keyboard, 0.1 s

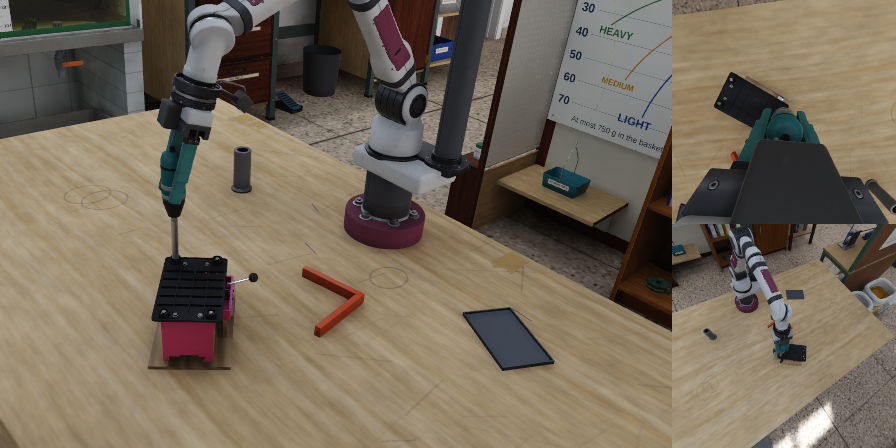R -208 471 905, -23 96 -14, -51 0 86, 36. Camera 699, 5 49 87, 100 -9 0

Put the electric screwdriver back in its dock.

> d1 r7 w2 x36
